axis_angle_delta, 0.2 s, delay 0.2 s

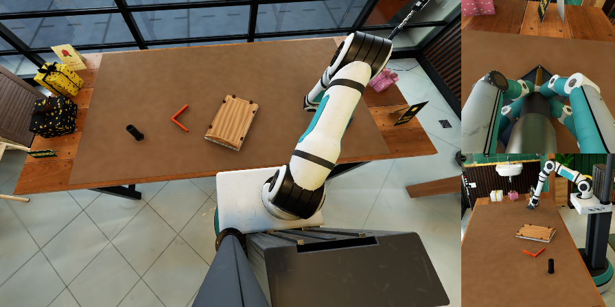R 497 -478 59, 2 -87 -49, -65 36 -67, 20, tips 0 -22 144, 17 -7 141, 10 12 140, -11 13 142, -19 -7 143. Base. Camera 0 179 836, 38 -4 -93, -10 -100 0

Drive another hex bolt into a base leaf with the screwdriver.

position: 0.1 -0.3 -0.3; rotation: 0.98 0.01 0.22 0.2; gripper: 0.5; thumb: -0.1 1.9 -1.1; index: -2.4 0.6 -1.8; middle: -1.2 -1.6 -1.4; ring: 1.1 -1.9 -1.5; little: 2.7 0.5 -1.9
base: 0.0 0.0 0.0
